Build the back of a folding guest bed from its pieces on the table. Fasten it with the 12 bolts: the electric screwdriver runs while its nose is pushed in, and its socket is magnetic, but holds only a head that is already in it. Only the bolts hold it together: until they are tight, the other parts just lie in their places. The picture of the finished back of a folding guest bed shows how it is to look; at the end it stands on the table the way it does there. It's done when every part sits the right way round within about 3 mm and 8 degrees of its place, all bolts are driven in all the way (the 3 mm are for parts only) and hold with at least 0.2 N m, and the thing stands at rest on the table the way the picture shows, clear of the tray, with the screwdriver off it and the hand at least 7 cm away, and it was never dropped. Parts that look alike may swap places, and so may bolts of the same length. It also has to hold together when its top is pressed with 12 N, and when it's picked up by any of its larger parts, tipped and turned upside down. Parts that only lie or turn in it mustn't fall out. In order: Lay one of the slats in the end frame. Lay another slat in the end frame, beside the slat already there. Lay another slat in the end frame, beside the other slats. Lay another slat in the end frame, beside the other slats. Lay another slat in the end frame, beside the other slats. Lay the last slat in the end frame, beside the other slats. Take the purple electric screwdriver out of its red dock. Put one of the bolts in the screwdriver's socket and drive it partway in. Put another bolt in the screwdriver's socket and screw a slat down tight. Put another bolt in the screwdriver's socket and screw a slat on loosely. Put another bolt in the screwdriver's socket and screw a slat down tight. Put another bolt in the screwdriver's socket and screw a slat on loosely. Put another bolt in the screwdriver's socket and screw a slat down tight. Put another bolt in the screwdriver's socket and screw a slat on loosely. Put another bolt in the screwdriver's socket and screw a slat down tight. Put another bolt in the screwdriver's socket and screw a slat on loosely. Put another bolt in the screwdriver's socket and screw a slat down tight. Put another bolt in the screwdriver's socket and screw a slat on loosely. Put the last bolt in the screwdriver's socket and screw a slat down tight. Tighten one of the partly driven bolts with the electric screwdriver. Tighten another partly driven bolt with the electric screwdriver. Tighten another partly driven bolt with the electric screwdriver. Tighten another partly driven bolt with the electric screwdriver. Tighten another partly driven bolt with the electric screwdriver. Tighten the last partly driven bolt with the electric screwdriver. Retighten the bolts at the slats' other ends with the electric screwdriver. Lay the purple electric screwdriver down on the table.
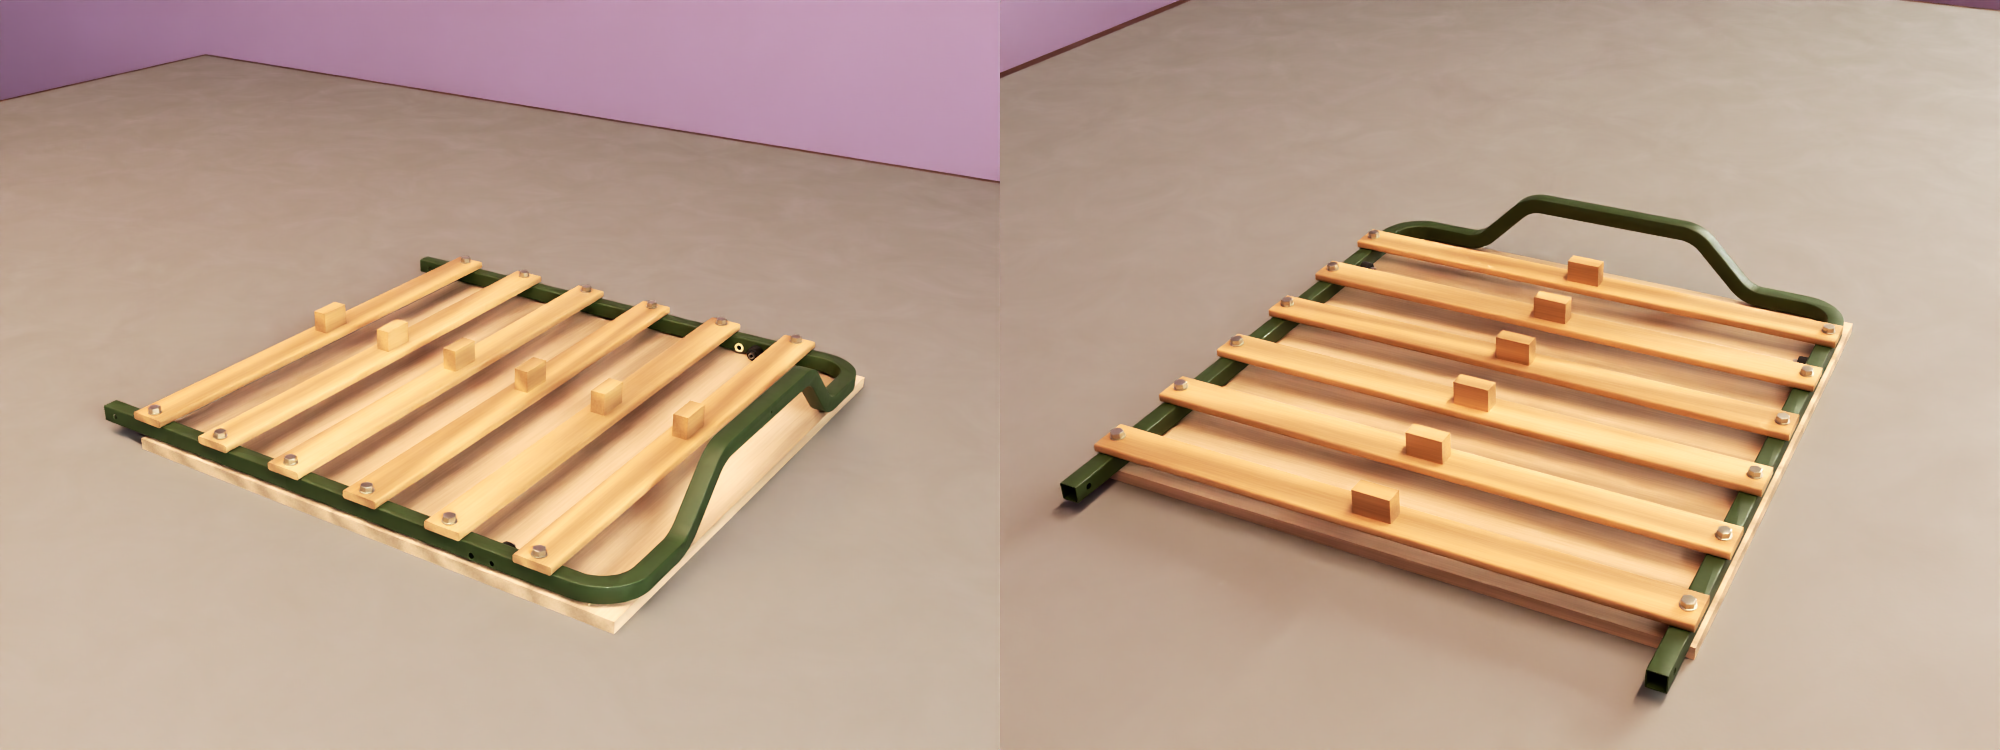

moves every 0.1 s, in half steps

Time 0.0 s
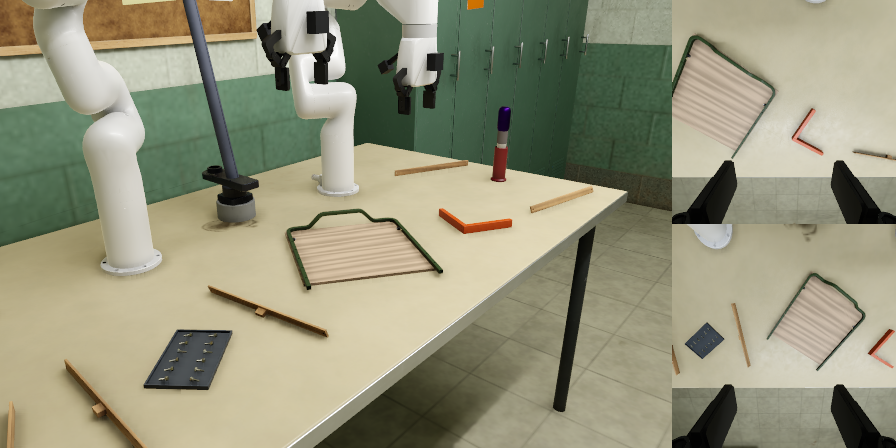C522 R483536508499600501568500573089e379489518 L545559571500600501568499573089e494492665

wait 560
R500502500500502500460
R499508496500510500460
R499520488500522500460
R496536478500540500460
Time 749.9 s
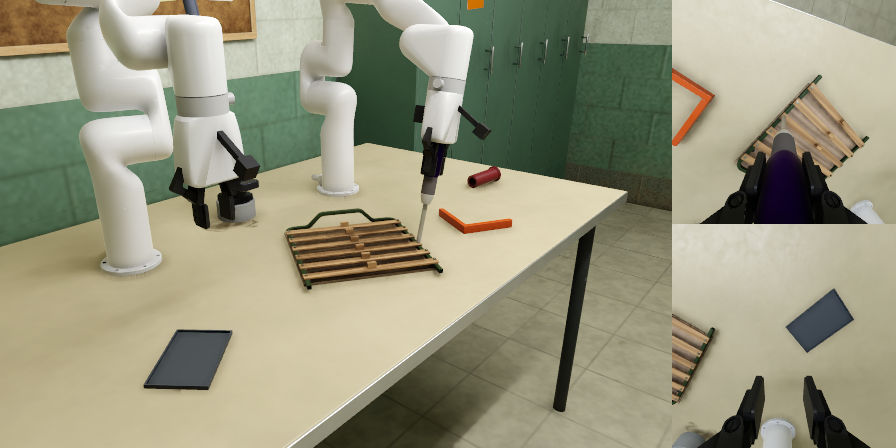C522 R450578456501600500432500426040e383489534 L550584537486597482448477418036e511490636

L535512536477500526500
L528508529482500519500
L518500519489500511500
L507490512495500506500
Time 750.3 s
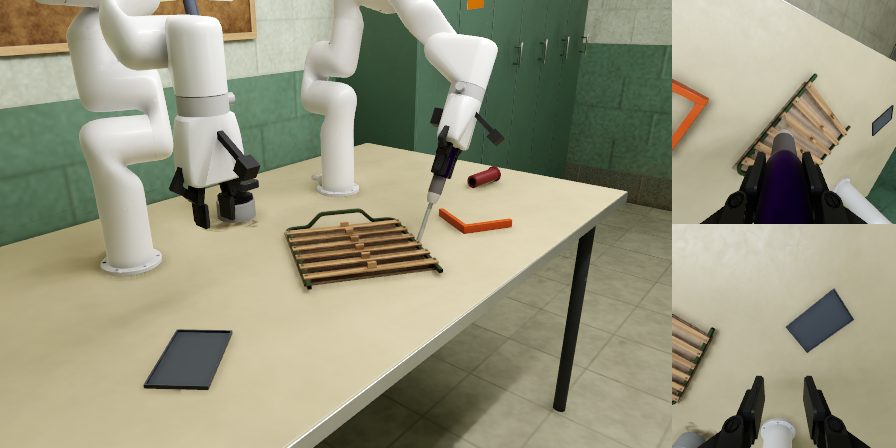C522 R450578456501600500432500426040e383489534 L556587544469589467454455423036e520492645

L503484513
L497484510
L498488507
L498492504
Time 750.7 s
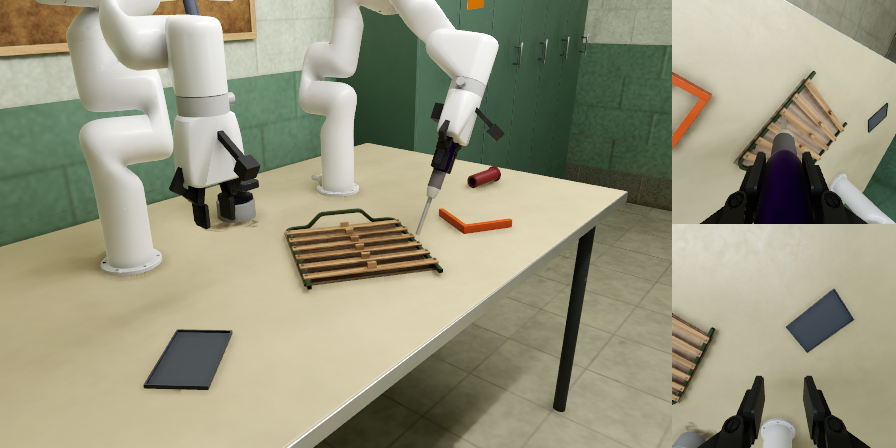C522 R450578456501600500432500426040e383489534 L556584546468589466454454424036e520492649

hold
hold
hold
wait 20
L499496498
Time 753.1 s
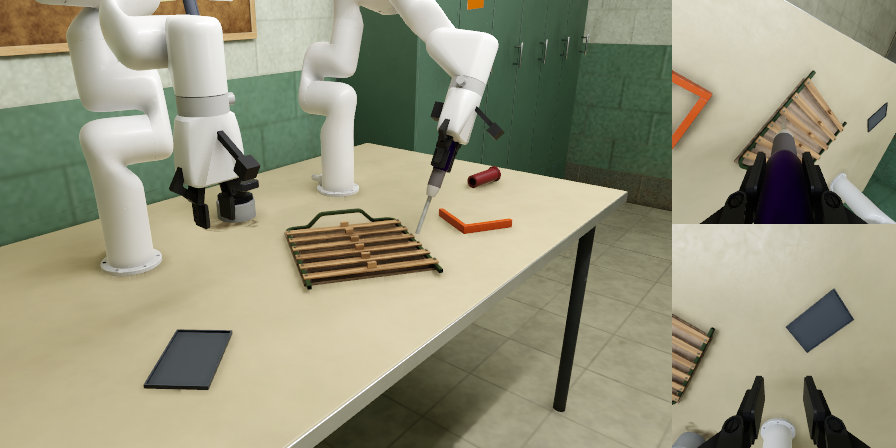C522 R450578456501600500432500426040e383489534 L556584547468589466454454424036e520492649

L498492494502500499500
L494486482507500492500
L486482465513502485500
L474482444521502478500
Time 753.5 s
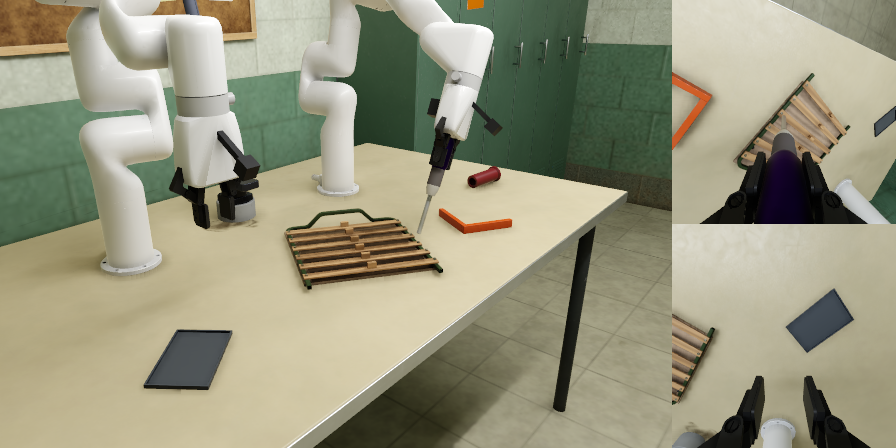C522 R450578456501600500432500426040e383489534 L554581542475593472451463421036e517491645

L465484426526500472500
L462484418528500468500
L465486419528500468500
L473492432523500474500
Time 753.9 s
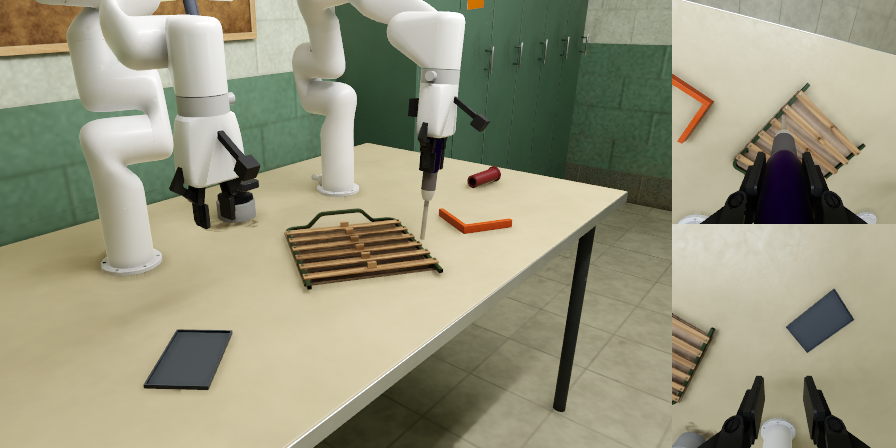C522 R450578456501600500432500426040e383489534 L547579527494599489446488417036e494492619

L484498457517500482500
L496496475508498491500
hold
L500498497
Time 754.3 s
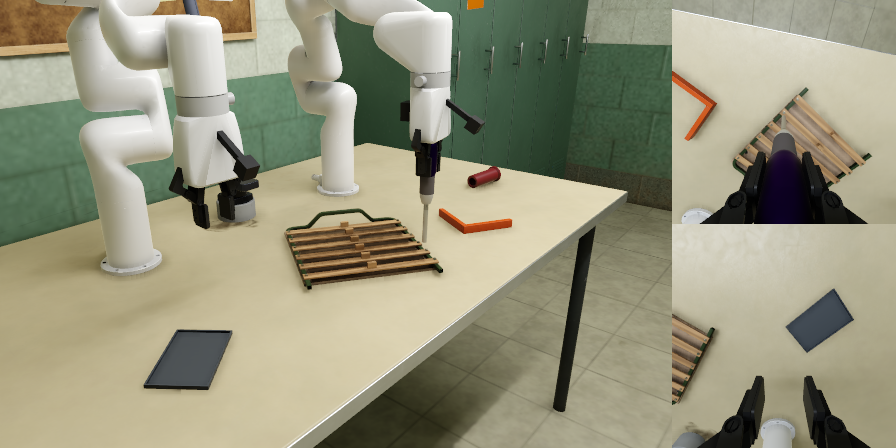C522 R450578456501600500432500426040e383489534 L545579520503600498446499416036e487497610

hold
hold
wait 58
L500500500
L502504499
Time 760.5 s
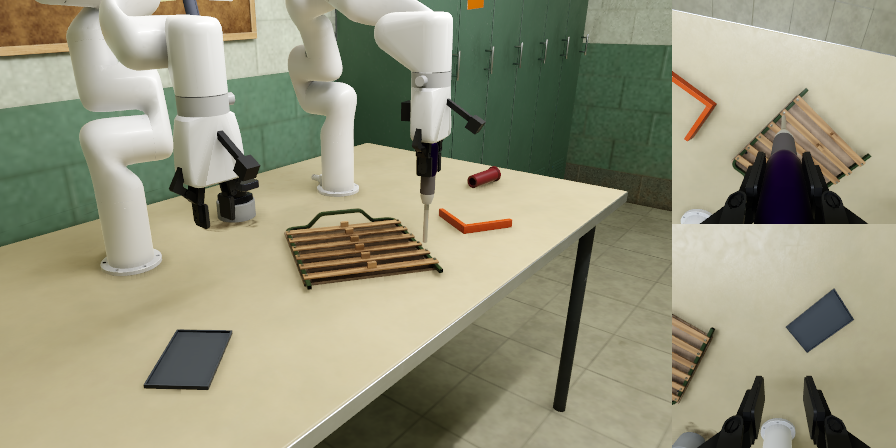C522 R450578456501600500432500426040e383489534 L545579520502600497446499416036e488497610

L503510498
L503514498
L503514498
L502510499
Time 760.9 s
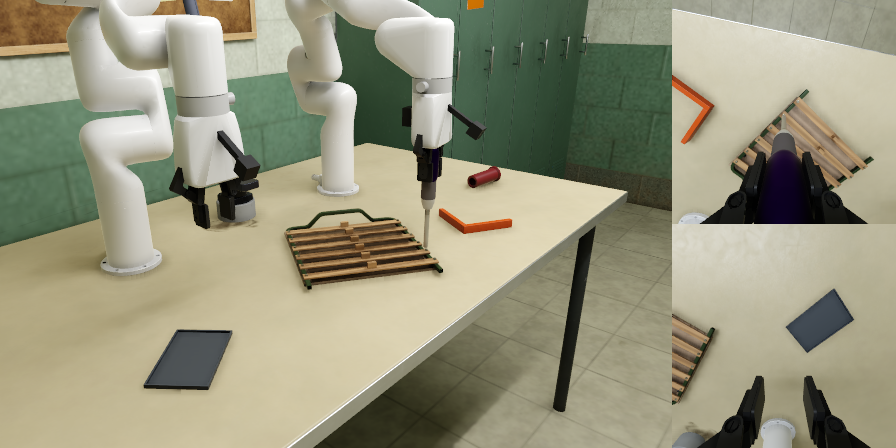C522 R450578456501600500432500426040e383489534 L545582520502600498446499416036e487497608

L503504500
L502502499
hold
L500500500
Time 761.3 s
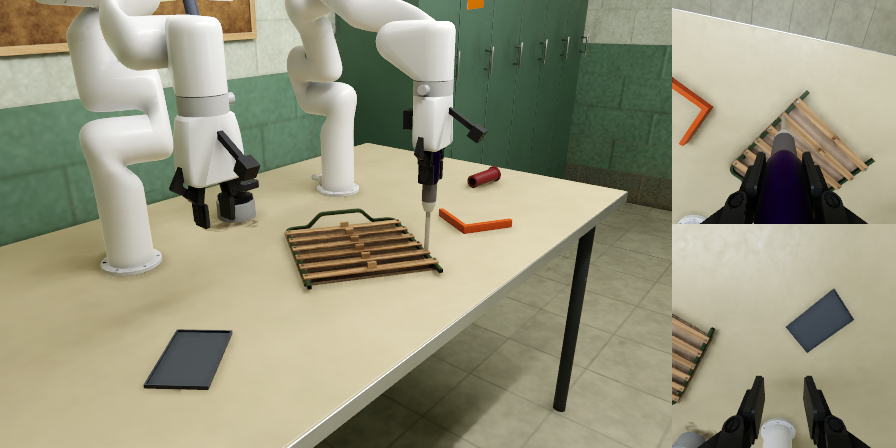C522 R450578456501600500432500426040e383489534 L546583520502600497446499416036e487498608

L500500500500500497500
hold
hold
hold
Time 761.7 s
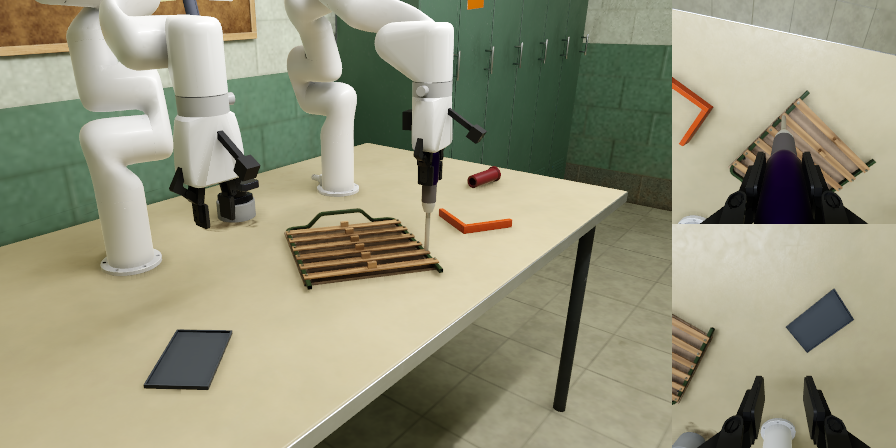C522 R450578456501600500432500426040e383489534 L546583520503600497446499416036e487498608

hold
hold
hold
L500498500
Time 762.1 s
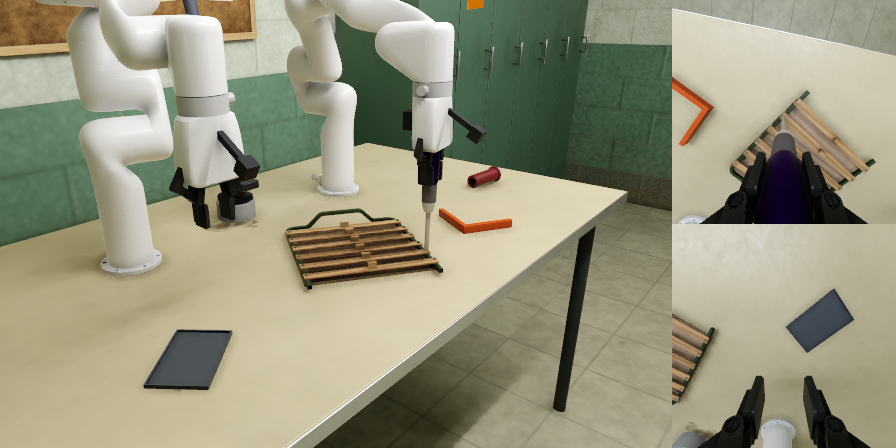C522 R450578456501600500432500426040e383489534 L546583520503600497446499416036e487498608

L499502498
L499506498
L499510498
L500512500
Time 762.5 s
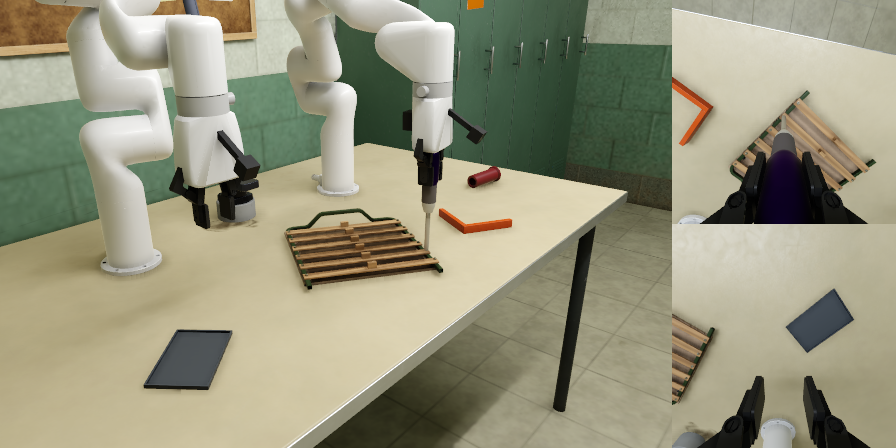C522 R450578456501600500432500426040e383489534 L546583520503600498446500416036e487498607

hold
L498510501
hold
L500510500
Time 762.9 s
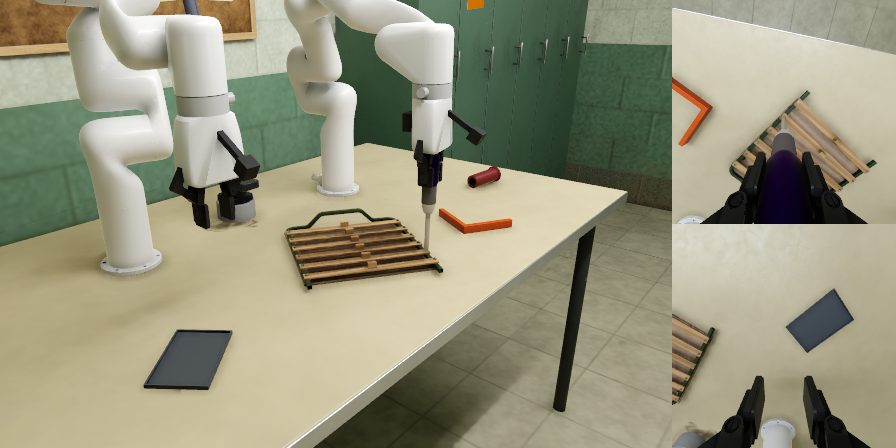C522 R450578456501600500432500426040e383489534 L545584520503600498446500416036e487498607

L500510500
hold
L497510500
hold
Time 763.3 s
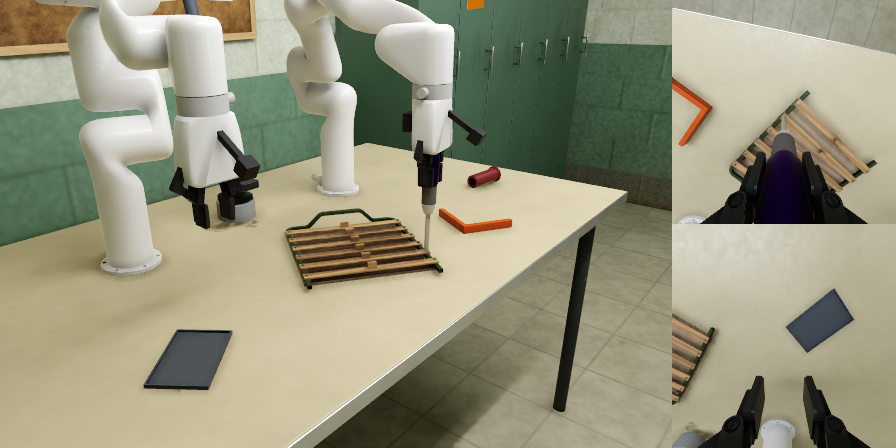C522 R450578456501600500432500426040e383489534 L546584520503600498446500416036e487498607

hold
L500510500
hold
L498510501
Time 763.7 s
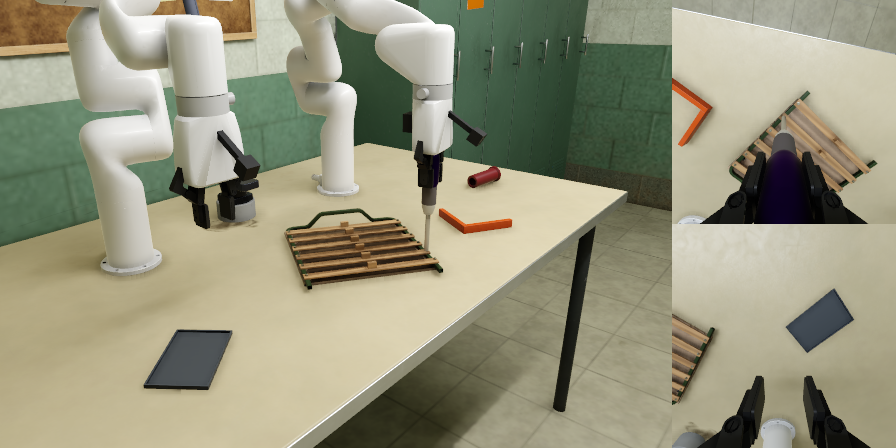C522 R450578456501600500432500426040e383489534 L546584519503600498446500416036e487498607

L498510501
hold
hold
hold
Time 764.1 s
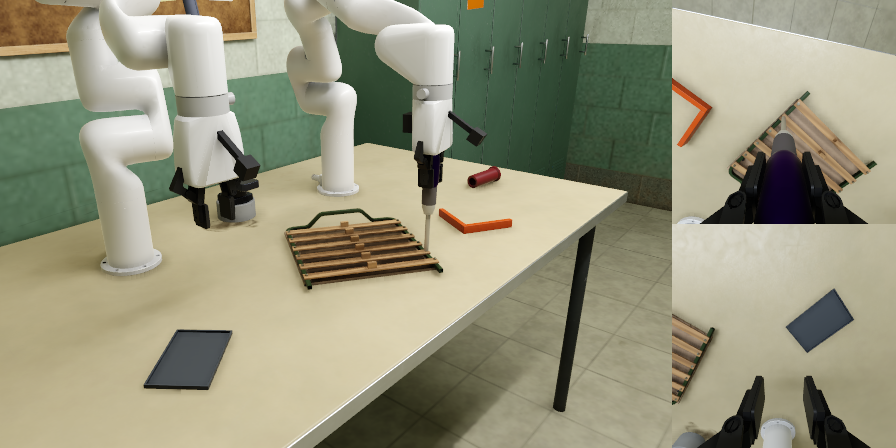C522 R450578456501600500432500426040e383489534 L546584519503600498447500415036e487498607

hold
hold
hold
L498504501
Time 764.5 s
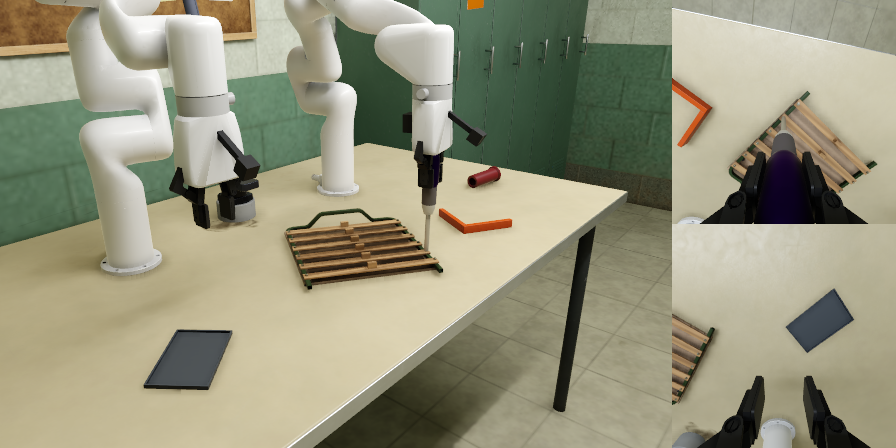C522 R450578456501600500432500426040e383489534 L546584519503600498446500416036e487498607

L498498501e494502499
L498502501
L497512500
L497516500
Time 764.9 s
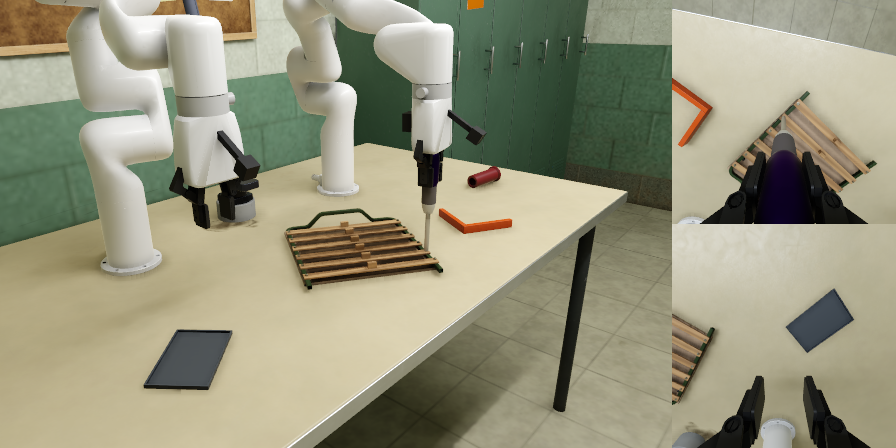C522 R450578456501600500432500426040e383489534 L546584520503600498446500416036e486499607

hold
hold
hold
hold
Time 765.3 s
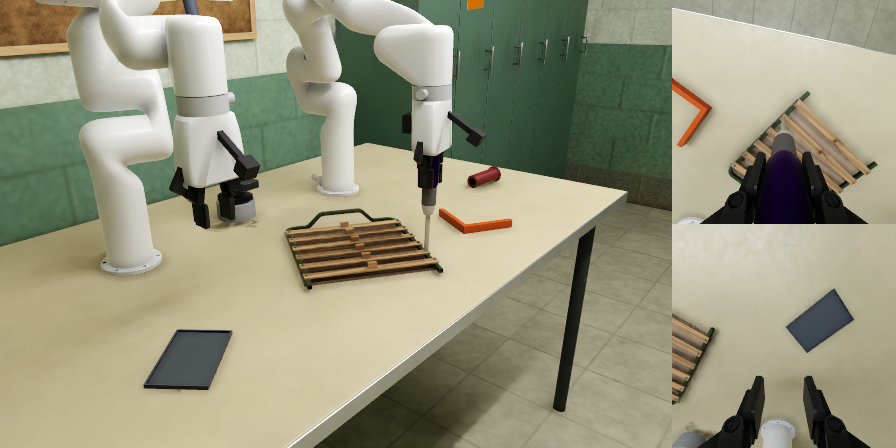C522 R450578456501600500432500426040e383489534 L546585519503600498446500416036e486499606

hold
hold
hold
hold
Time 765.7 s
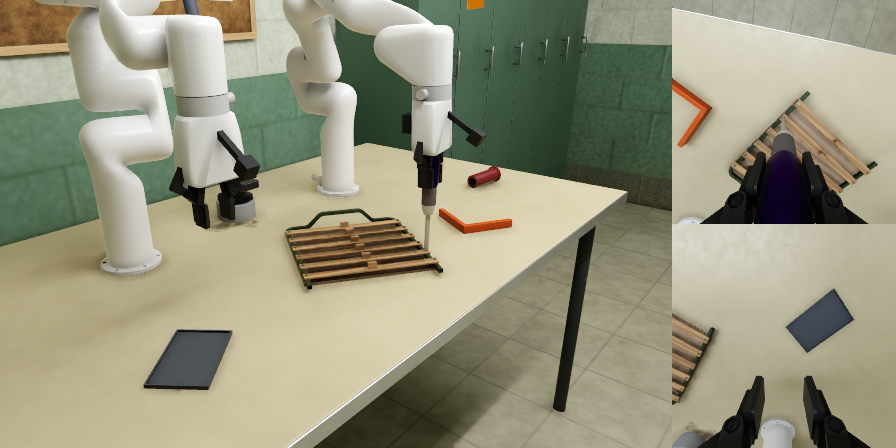C522 R450578456501600500432500426040e383489534 L546584519503600498446500416036e486499606

hold
hold
hold
hold
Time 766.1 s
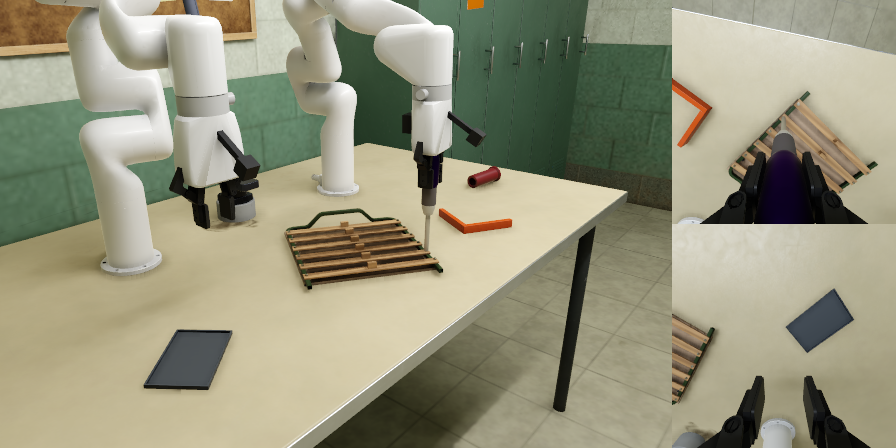C522 R450578456501600500432500426040e383489534 L546584519503600498446500416036e486499606

hold
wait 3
L498508501
L498506501
L502502503497502502500
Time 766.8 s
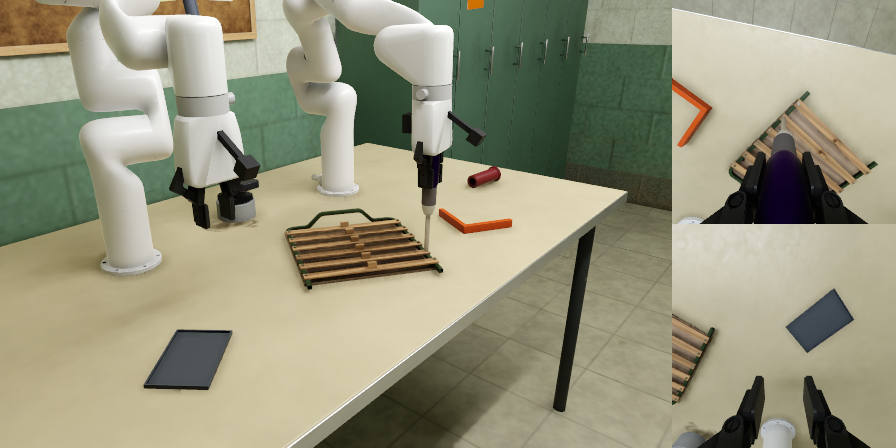C522 R450578456501600500432500426040e383489534 L546584519503600498446500416036e486499606

L506500508494502505500
L515502516489500511500
L524502524482500516500
L536506533477500523500
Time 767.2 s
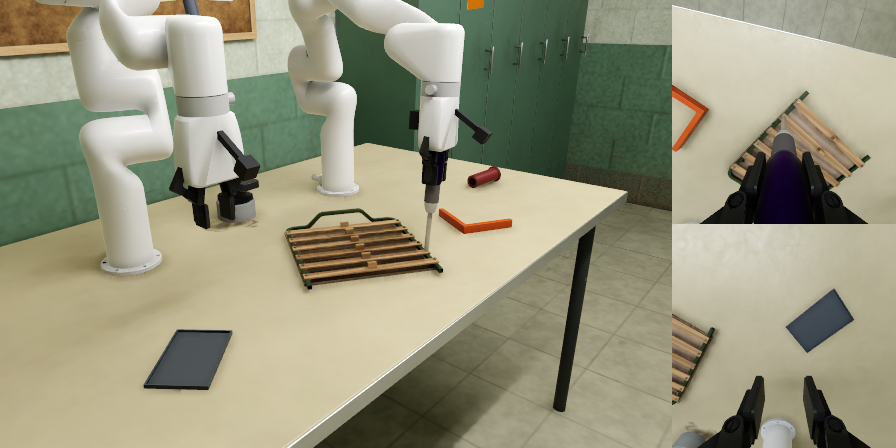C522 R450578456501600500432500426040e383489534 L549584522495599491446490416036e491496611

L545512538472500529500
L545516538472500529500
L535518536476500524500
L525512529482500516500
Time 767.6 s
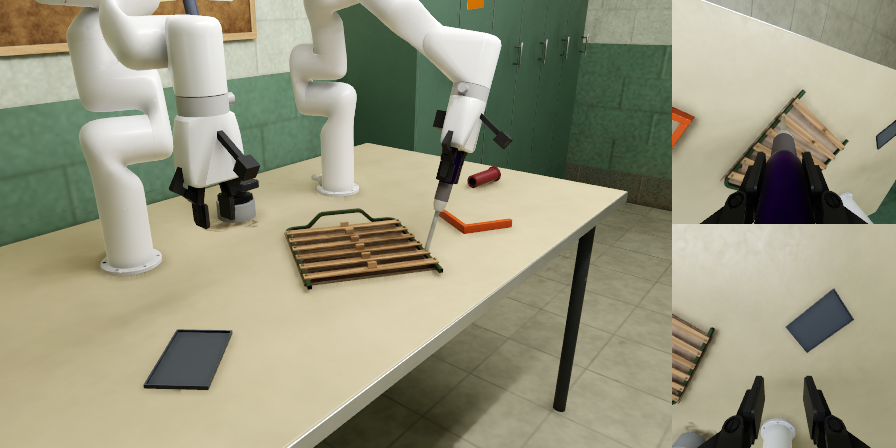C522 R450578456501600500432500426040e383489534 L558586530474592471451462422036e500494615

L517504522489498511500
L509492515495500506500
L503484513
L499482508
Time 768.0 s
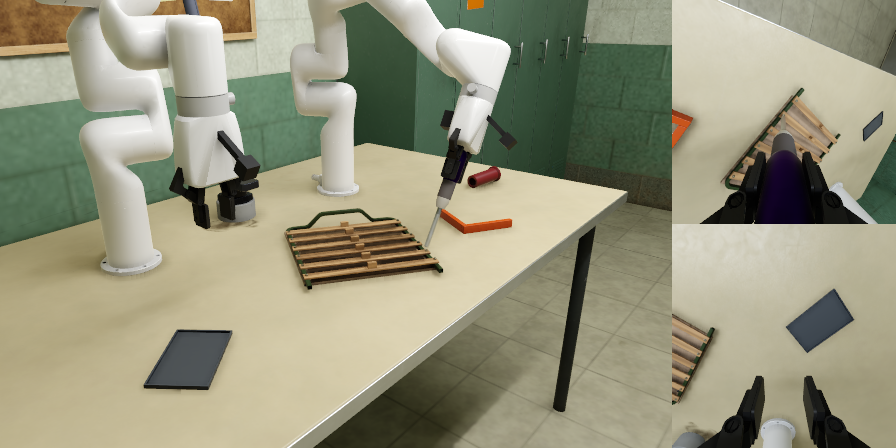C522 R450578456501600500432500426040e383489534 L560586534469589466454454424036e503493617

L496486508
hold
hold
L500498500
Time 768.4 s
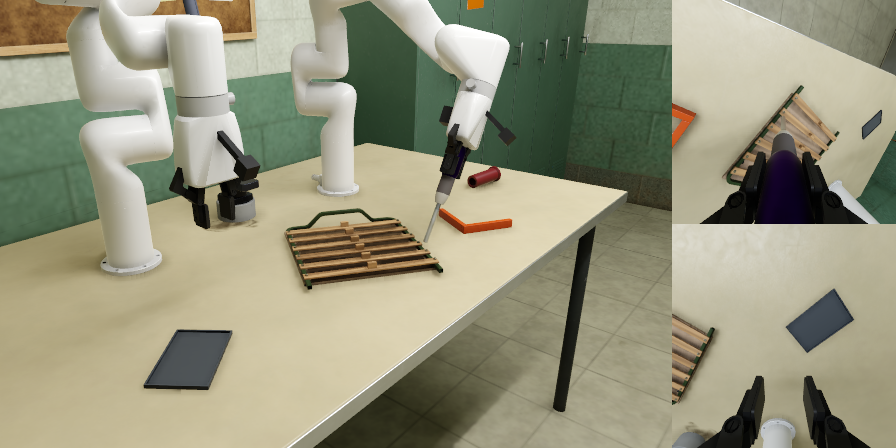C522 R450578456501600500432500426040e383489534 L559585535469589466454454424036e503492620

hold
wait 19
L500496500
L498492497
L494488489502500496500
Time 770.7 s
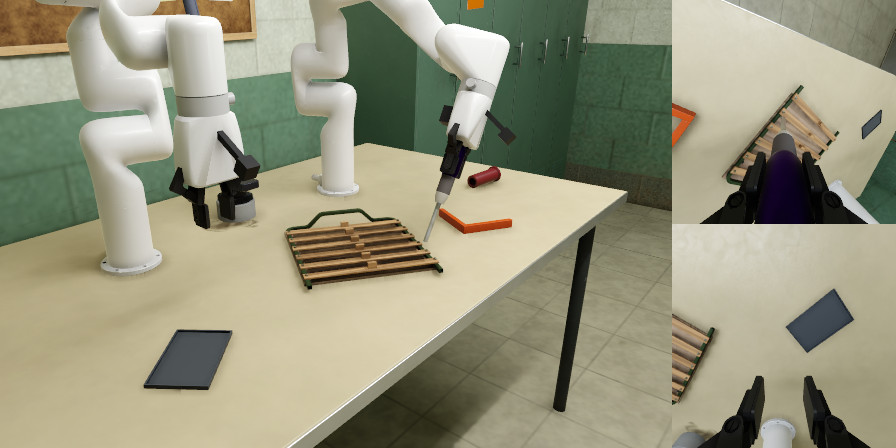C522 R450578456501600500432500426040e383489534 L559584535469589466454454424036e503492620

L488486471510500490500
L480482452517500482500e474508472
L467484432523500474500
L461484421528500468500
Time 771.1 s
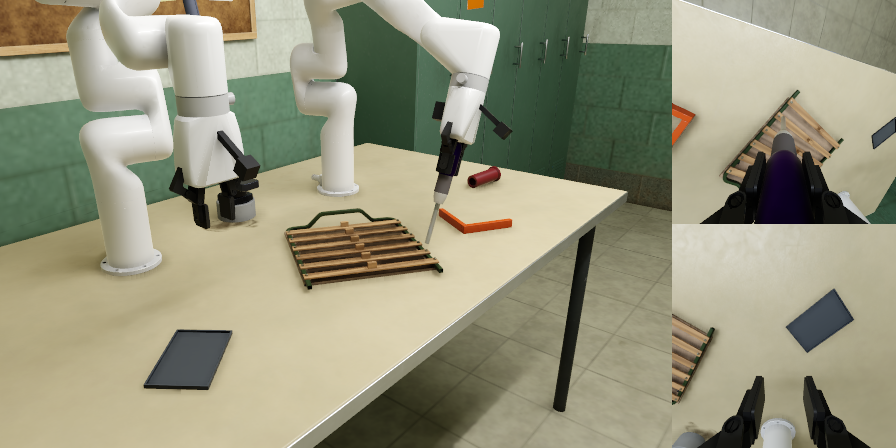C522 R450578456501600500432500426040e383489534 L555581526480595475450468419036e498493616

L458486416531500468500
L464488421528500471500
L477492444518500478500
L486494465512500486500
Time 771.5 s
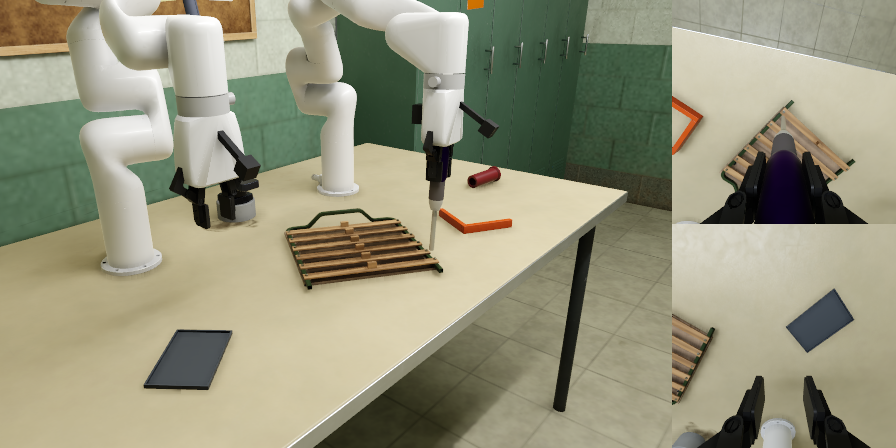C522 R450578456501600500432500426040e383489534 L548579512499600493446493416036e489501602

L495496484
L495498494
hold
hold
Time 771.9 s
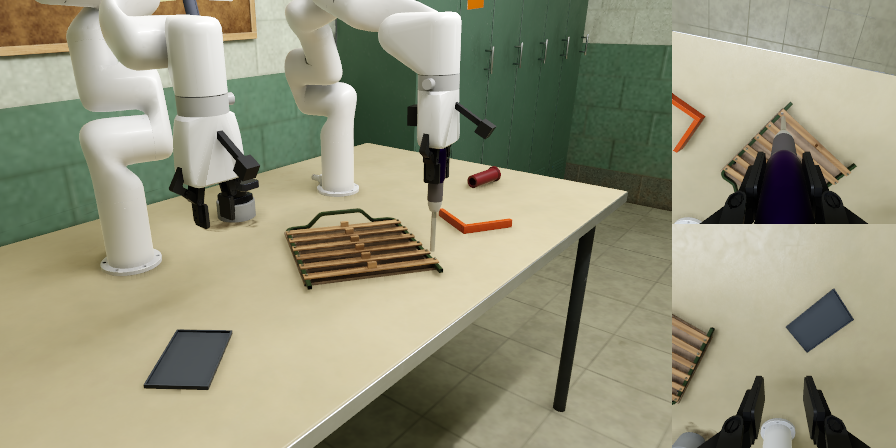C522 R450578456501600500432500426040e383489534 L547579509503600496446499416036e488503599

hold
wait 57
L500500500
L503504500
L506508501
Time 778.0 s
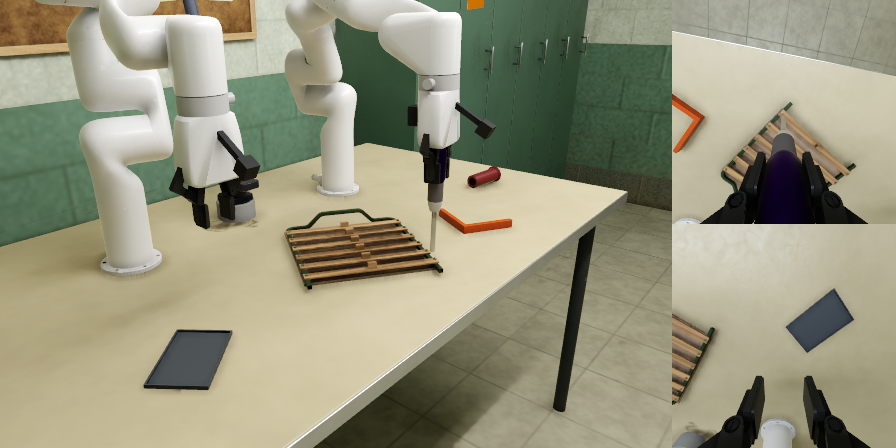C522 R450578456501600500432500426040e383489534 L547579509503600496446498416036e488503599

L508512501
L508514501
L506512501
L503506500
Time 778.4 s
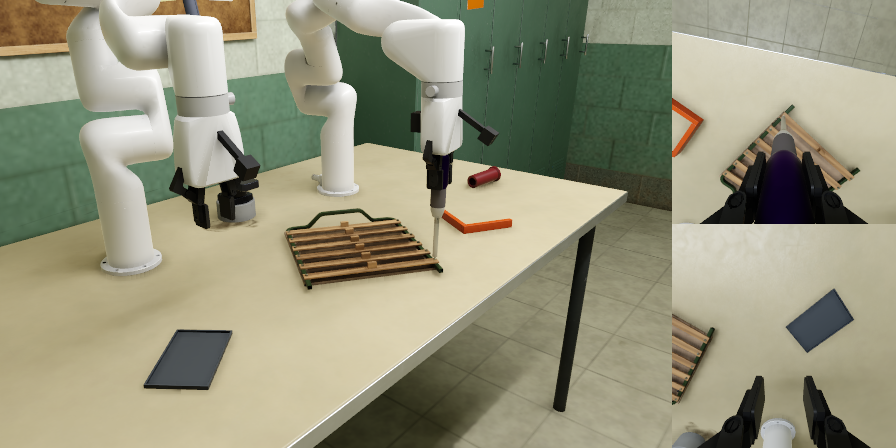C522 R450578456501600500432500426040e383489534 L548582509503600496446498416036e489504598

L500502500
L501502502
hold
L500500500
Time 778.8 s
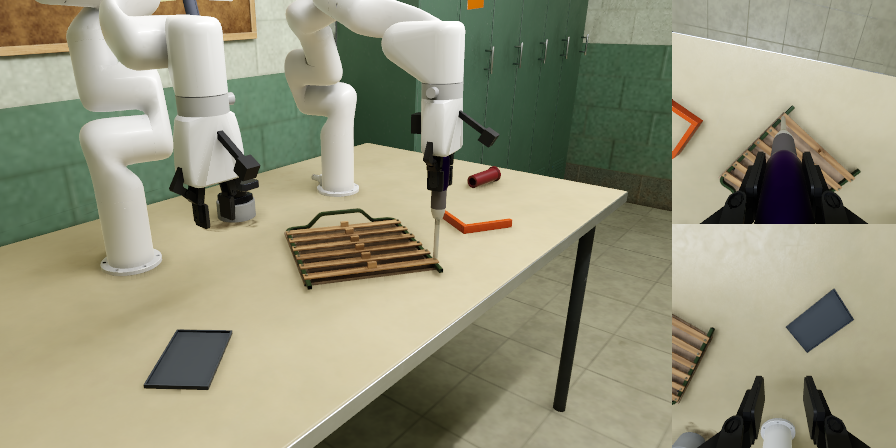C522 R450578456501600500432500426040e383489534 L549582509503600496446498416036e489504598

hold
hold
hold
hold
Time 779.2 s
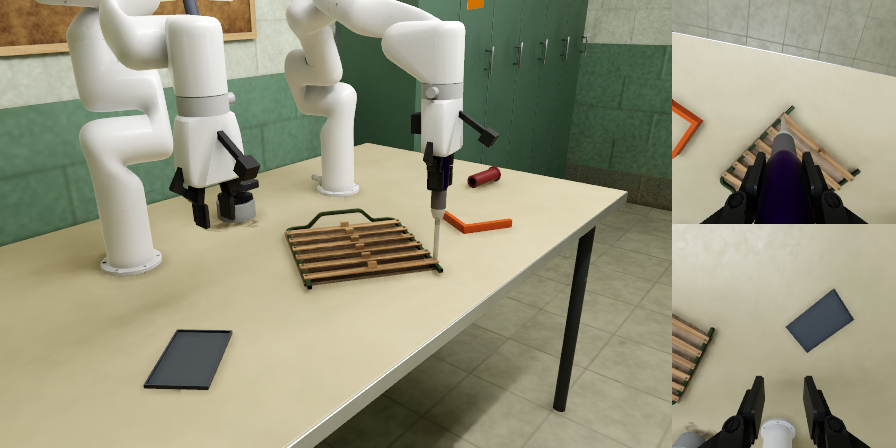C522 R450578456501600500432500426040e383489534 L549582509503600496446498416036e489504598

hold
hold
hold
L499502498
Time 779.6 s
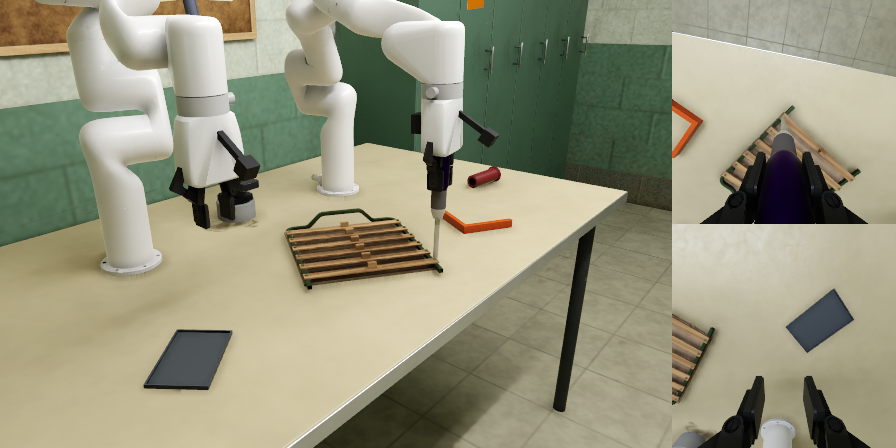C522 R450578456501600500432500426040e383489534 L548582509503600496446498416036e489504598

L497502500
hold
hold
L501502502
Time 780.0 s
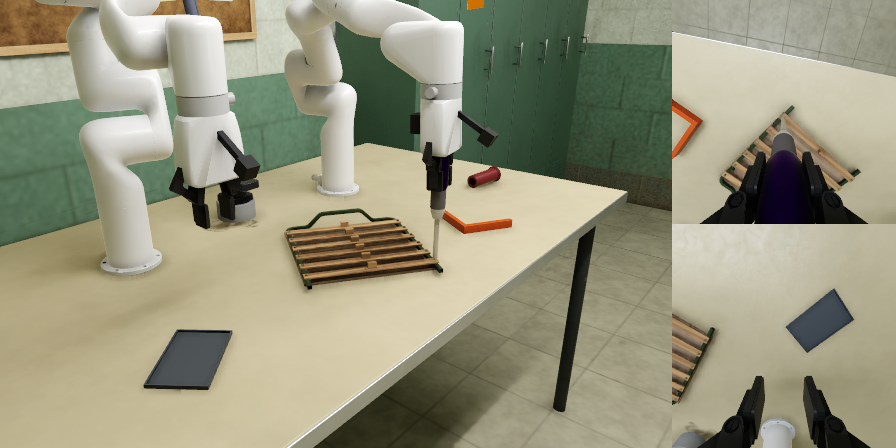C522 R450578456501600500432500426040e383489534 L548582509503600496446499416036e488504598

L503504500
L503512500e494506492
L500518500
L498516501
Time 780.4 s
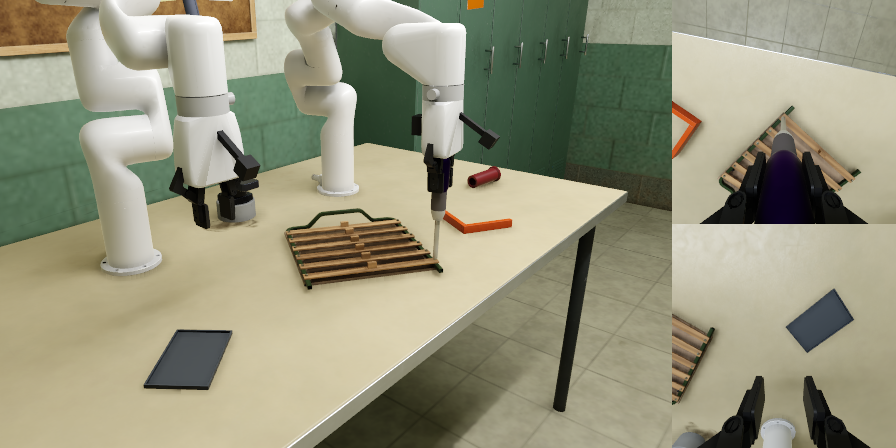C522 R450578456501600500432500426040e383489534 L548583508502600496446498416036e488504597

L501514502
L501510502
hold
L498510501
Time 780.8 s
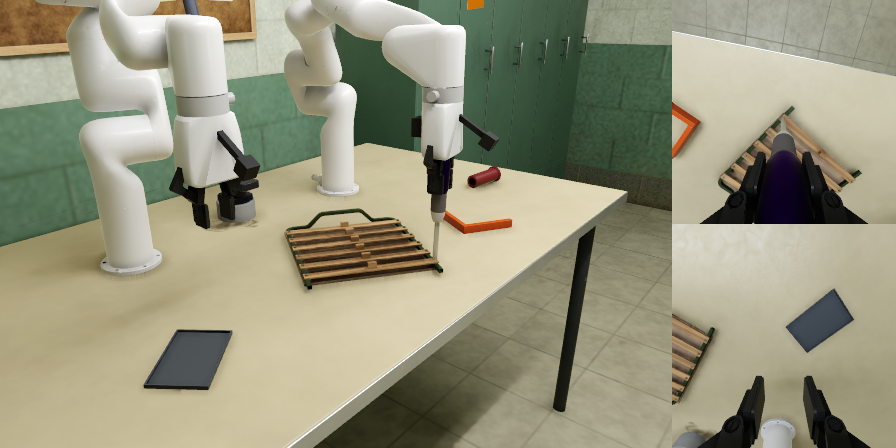C522 R450578456501600500432500426040e383489534 L549584508503600496446498416036e488505597

hold
hold
hold
hold
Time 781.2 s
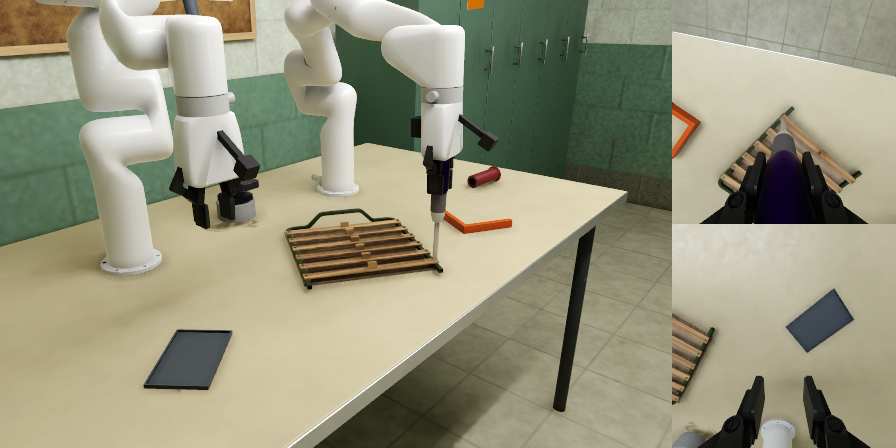C522 R450578456501600500432500426040e383489534 L548584508503600496446498416036e488505597

hold
L500510503
hold
hold
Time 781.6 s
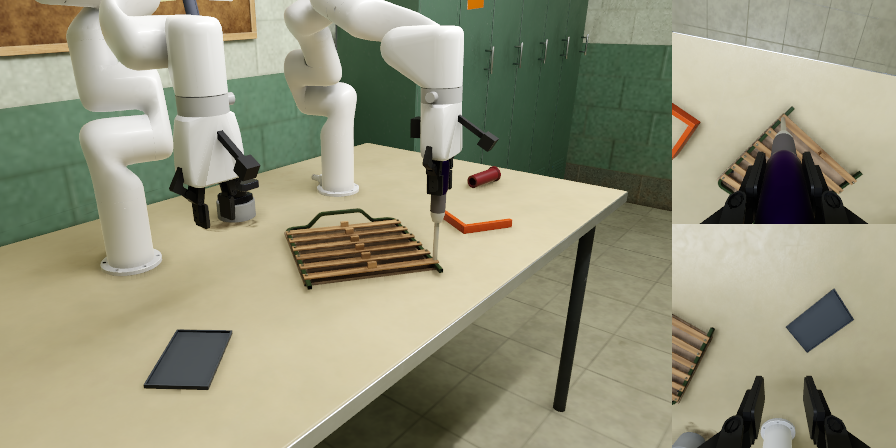C522 R450578456501600500432500426040e383489534 L548584508503600496446498416036e488505597

hold
L500510503
hold
hold
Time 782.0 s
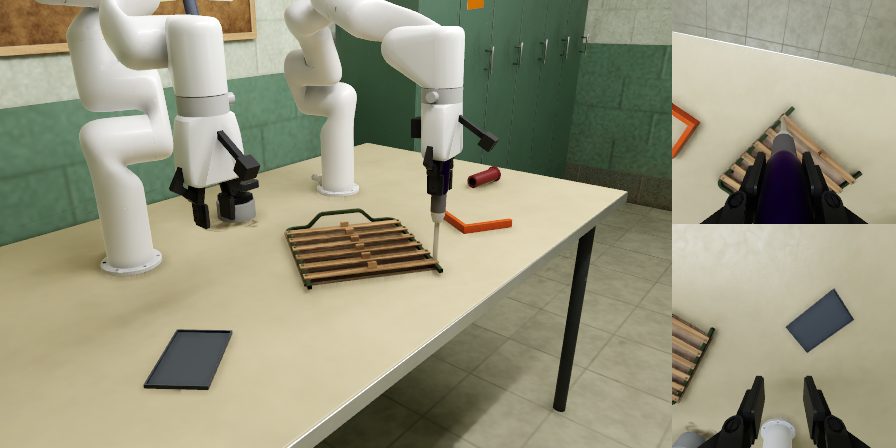C522 R450578456501600500432500426040e383489534 L549585509503600496447498415036e488504597

L498510501502502499500
hold
L501506502
L503496500
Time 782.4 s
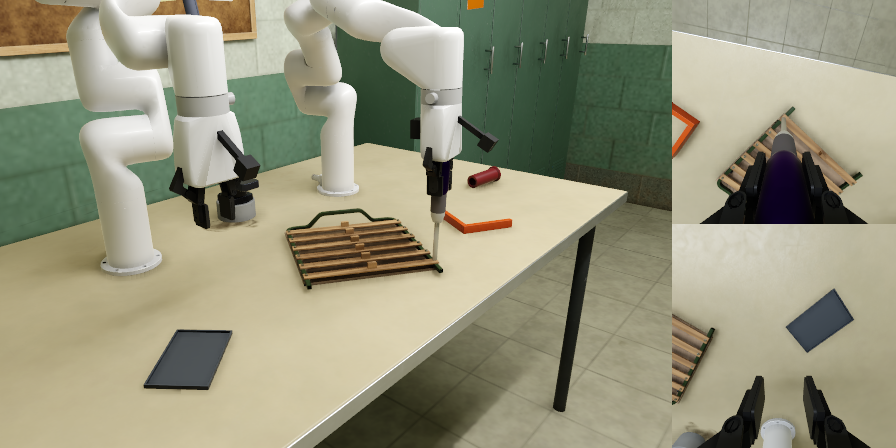C522 R450578456501600500432500426040e383489534 L548585509503600496447498416036e488505597

L501496502
L501506502
L501514502
hold
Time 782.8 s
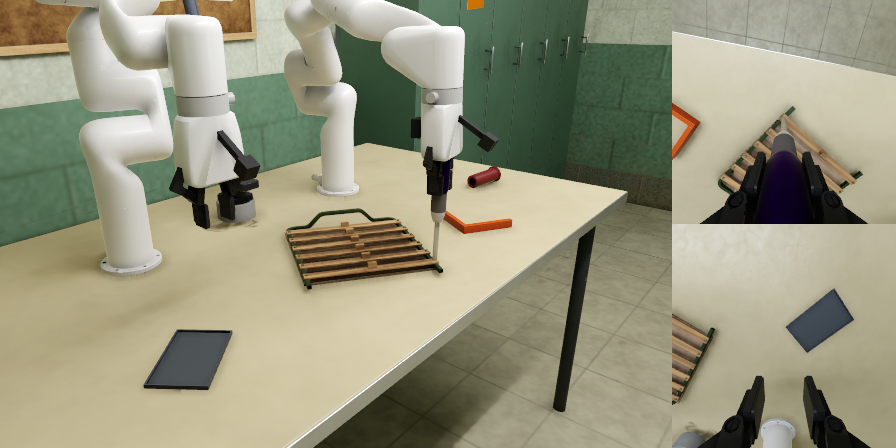C522 R450578456501600500432500426040e383489534 L549585509503600496446498416036e488505597

hold
hold
hold
hold
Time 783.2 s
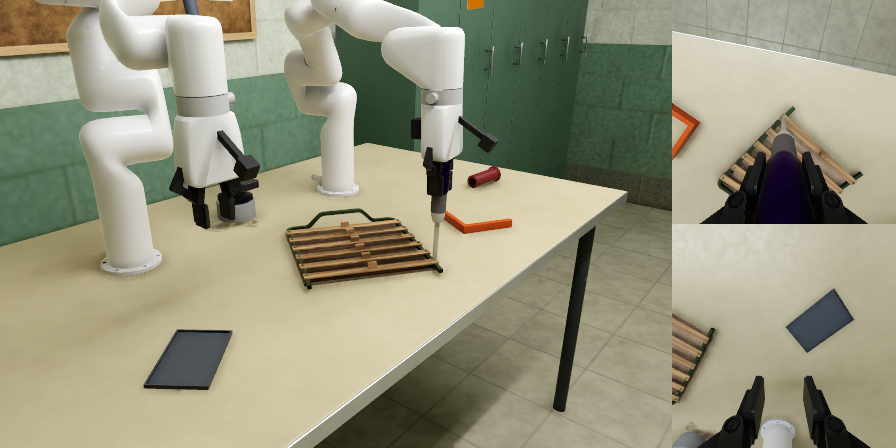C522 R450578456501600500432500426040e383489534 L549585509503600496446498416036e488505597

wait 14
L501506502
L503502500
L506498501501500502500
L512496503499500506500
L521498507497500512500
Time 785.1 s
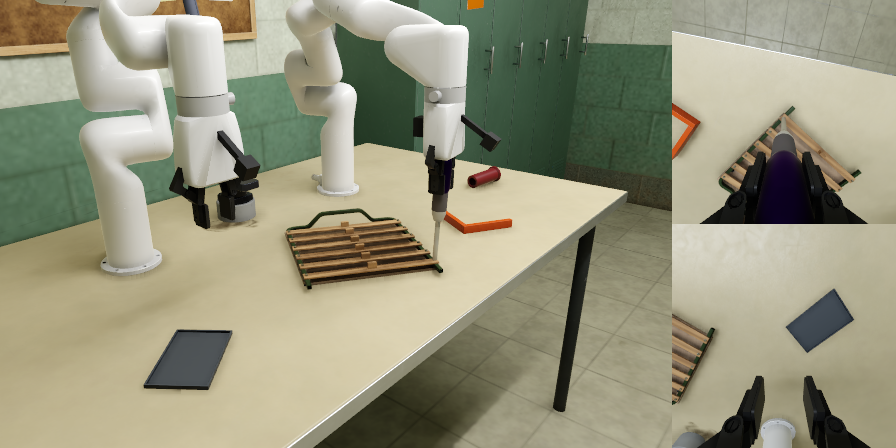C522 R450578456501600500432500426040e383489534 L549584509500600496446497416036e489505597

L532498508495500519500
L541500511494500528500
L550504512492500532500
L553508512491500535500
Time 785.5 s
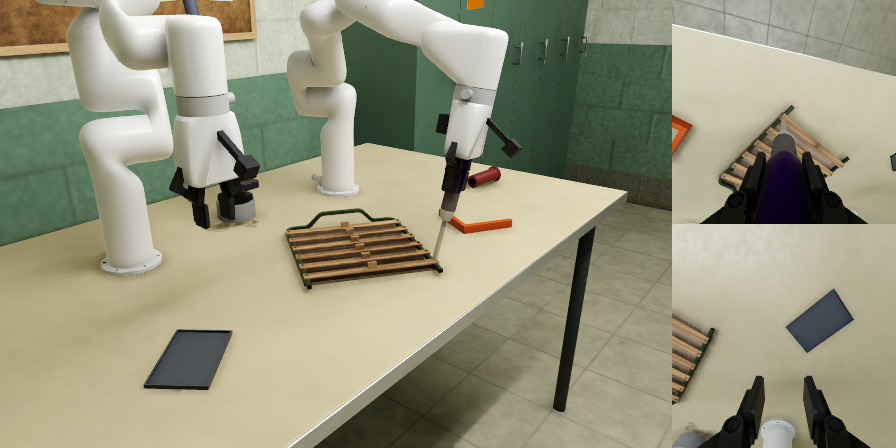C522 R450578456501600500432500426040e383489534 L557585511480598491448482417036e500506594

L551508511492500532500
L546508510491500527500
L536504507493500521500
L526496508494498512500
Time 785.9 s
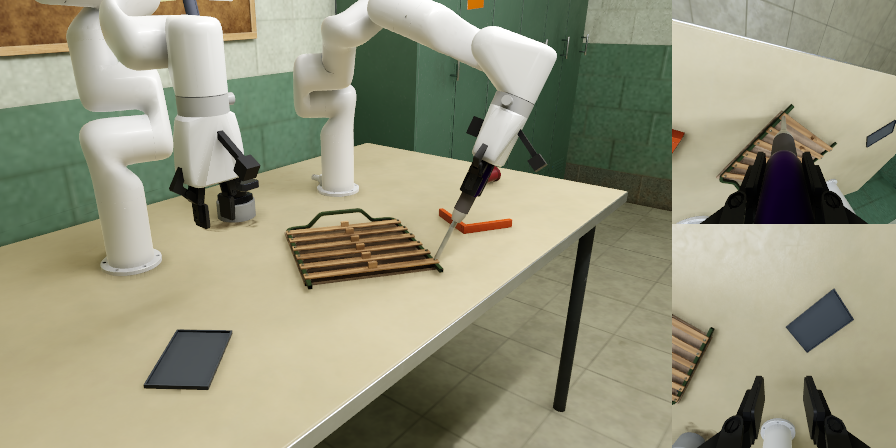C522 R450578456501600500432500426040e383489534 L566587513461591487453468418036e513512590

L511488504498500507500
L505482506
L501482507
L499482506
